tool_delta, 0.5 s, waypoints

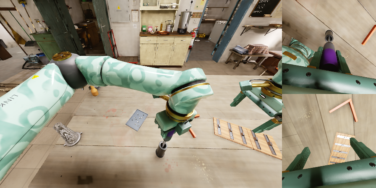R 406 312 212, 1 100 0, 2 0 100, 108. L 102 339 158, 0 100 0, 92 0 40, 33. Base. Camera 1344, 0 68 73, 100 0 0

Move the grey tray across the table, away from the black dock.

R500500500 L499500441500500500490
